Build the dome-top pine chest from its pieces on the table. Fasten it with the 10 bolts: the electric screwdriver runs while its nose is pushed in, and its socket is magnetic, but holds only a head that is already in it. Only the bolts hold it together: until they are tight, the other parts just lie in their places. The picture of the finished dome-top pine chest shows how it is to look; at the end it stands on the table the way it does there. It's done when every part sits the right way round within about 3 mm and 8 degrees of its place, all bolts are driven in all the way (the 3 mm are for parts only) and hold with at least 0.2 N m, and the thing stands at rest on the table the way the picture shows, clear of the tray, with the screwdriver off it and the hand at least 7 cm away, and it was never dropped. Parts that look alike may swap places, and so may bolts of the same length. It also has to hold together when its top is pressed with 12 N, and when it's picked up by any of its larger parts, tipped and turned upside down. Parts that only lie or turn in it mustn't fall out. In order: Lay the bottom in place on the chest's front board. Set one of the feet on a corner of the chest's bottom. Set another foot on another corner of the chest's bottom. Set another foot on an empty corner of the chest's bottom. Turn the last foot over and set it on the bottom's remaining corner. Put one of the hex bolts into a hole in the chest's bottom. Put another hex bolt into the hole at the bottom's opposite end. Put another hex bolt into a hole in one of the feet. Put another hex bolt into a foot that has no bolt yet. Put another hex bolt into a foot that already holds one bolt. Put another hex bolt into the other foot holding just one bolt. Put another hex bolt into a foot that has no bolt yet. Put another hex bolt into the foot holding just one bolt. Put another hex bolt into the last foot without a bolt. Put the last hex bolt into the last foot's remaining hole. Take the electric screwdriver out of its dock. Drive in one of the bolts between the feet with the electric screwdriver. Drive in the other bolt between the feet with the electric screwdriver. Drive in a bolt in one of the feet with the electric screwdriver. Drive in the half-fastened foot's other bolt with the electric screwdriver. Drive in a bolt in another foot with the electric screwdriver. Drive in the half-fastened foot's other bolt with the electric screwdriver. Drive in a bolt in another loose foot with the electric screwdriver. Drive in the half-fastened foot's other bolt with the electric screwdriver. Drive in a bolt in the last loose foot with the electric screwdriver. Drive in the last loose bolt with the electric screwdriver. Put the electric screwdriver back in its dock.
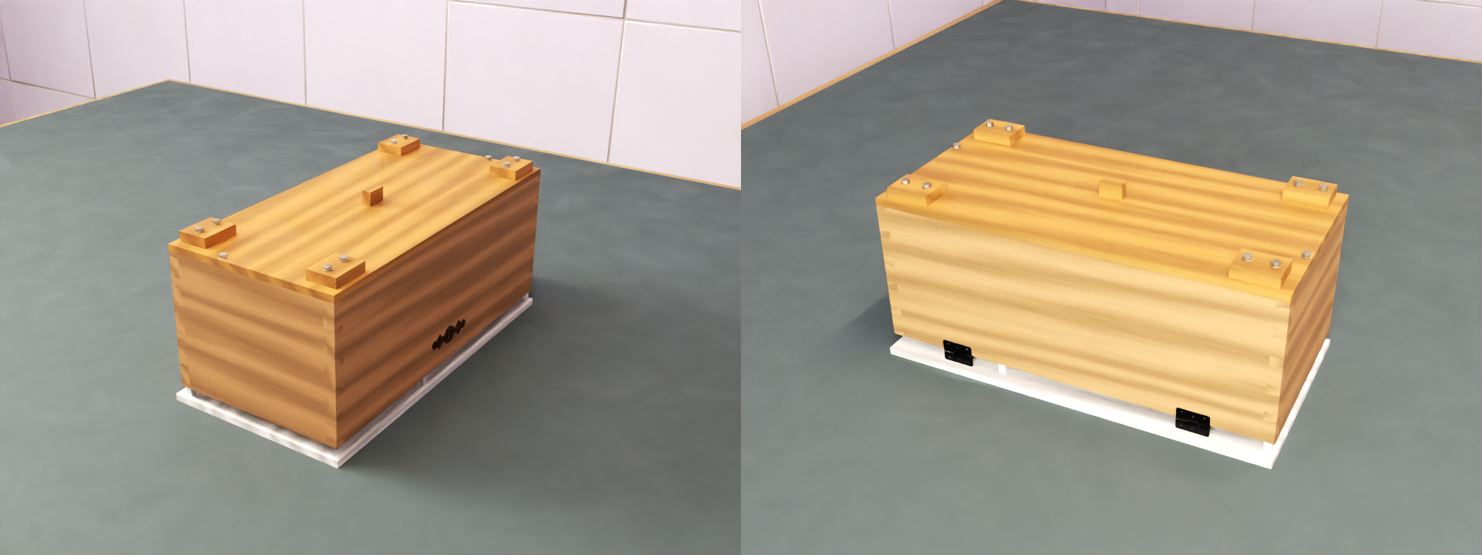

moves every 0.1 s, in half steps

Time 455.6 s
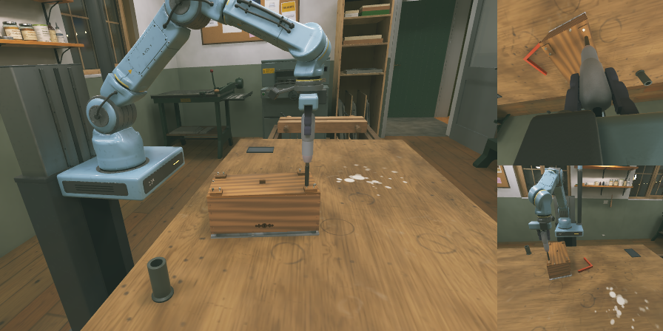C520 R537545428500600499480499402034e465465452

R500508500
R500508500
hold
hold
hold
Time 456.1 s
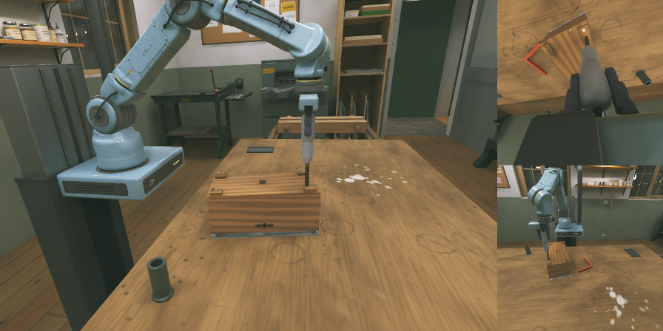C520 R537545428500600499480499402034e465466452

hold
hold
hold
R500508500
hold
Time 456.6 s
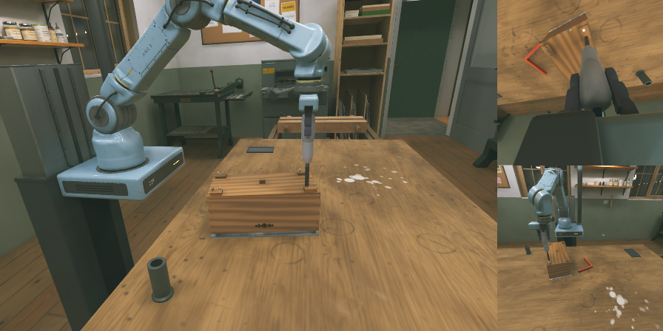C520 R537545428500600499480499402034e465466452

R500508500
R500508500
hold
R500510500
hold
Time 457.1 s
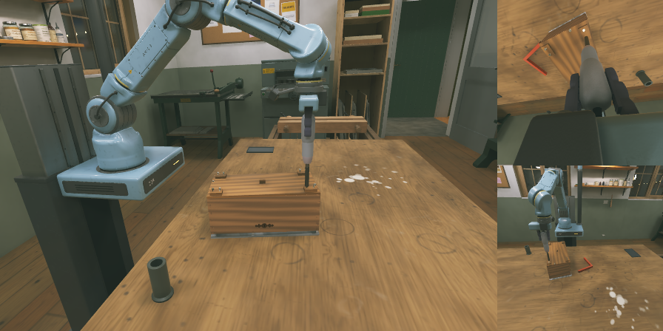C520 R537546428500600499480499402034e465466452

hold
hold
hold
hold
hold
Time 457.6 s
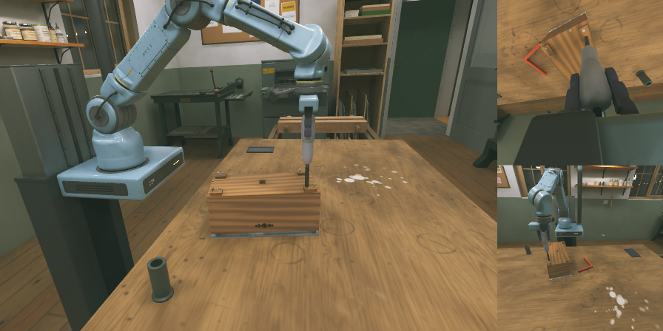C520 R537546428500600499480499402034e465466452

R500508500
R500510500
hold
hold
hold
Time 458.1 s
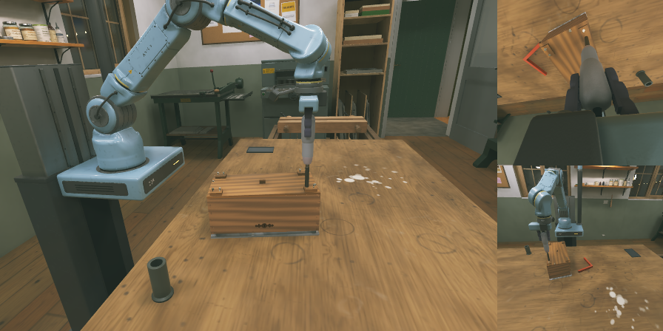C520 R537546428500600499480499402034e465466452

hold
hold
hold
hold
hold
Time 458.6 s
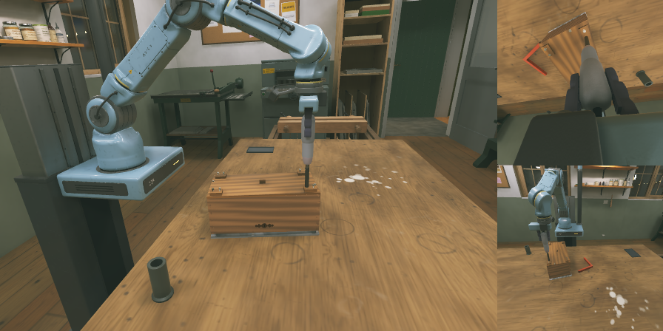C520 R537546428500600499480499402034e465466452

R500510500
hold
R500508500
hold
hold
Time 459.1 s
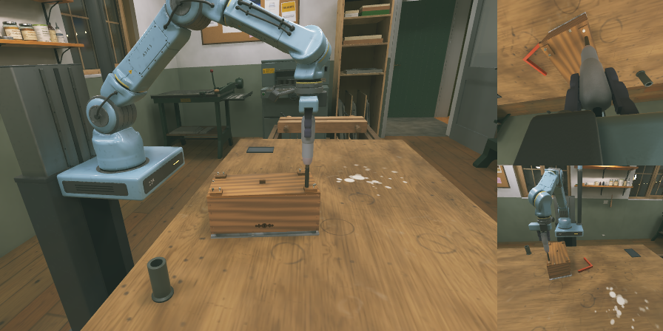C520 R537546428500600499480499402034e465466452

hold
R500508500
hold
R500510500
hold
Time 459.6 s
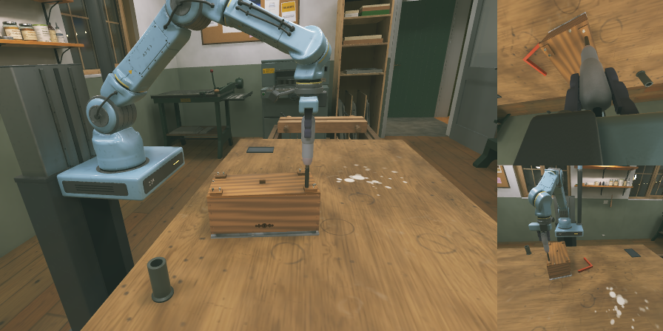C520 R537546428500600499480499402034e465466452

R500508500
hold
hold
hold
hold
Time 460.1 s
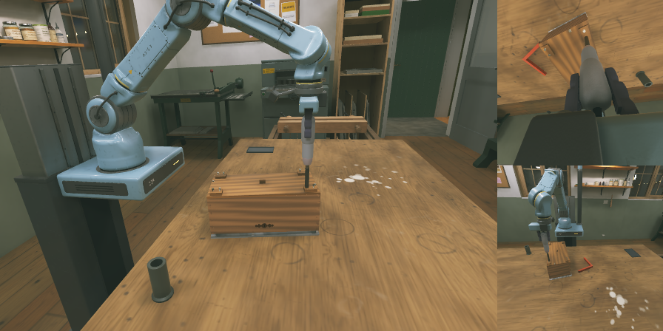C520 R537546428500600500481500402034e465466452

hold
hold
hold
Re499502491
hold
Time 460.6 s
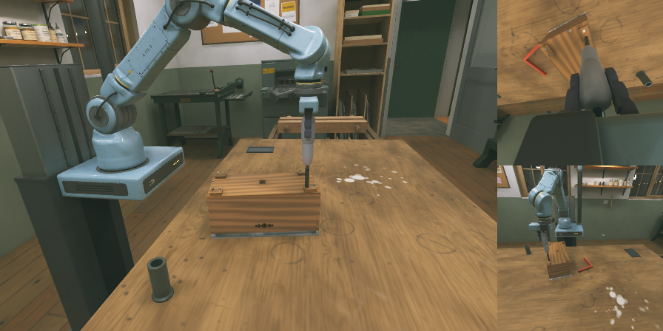C520 R537546428500600499481499402034e465466451

R500508500
hold
hold
hold
hold
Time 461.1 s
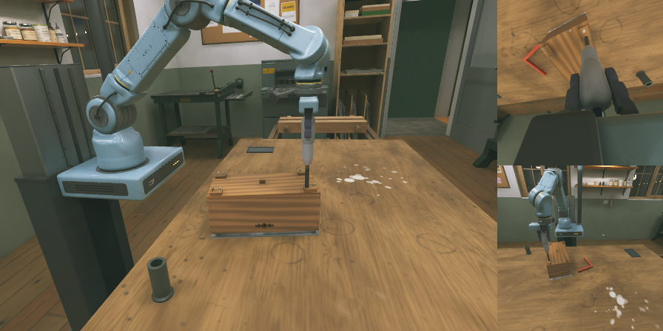C520 R537547428500600499481499402034e465466451

hold
hold
hold
hold
hold
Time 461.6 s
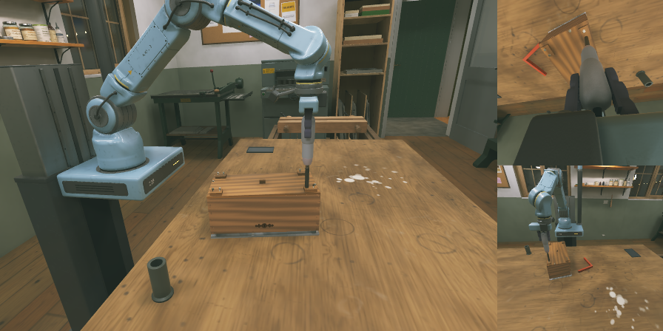C520 R537547428500600499481499402034e465466451

hold
hold
hold
hold
hold
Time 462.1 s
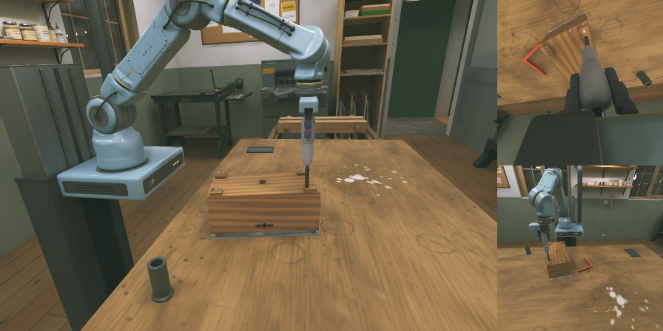C520 R537547428500600499481499402034e465466451

hold
hold
hold
hold
hold
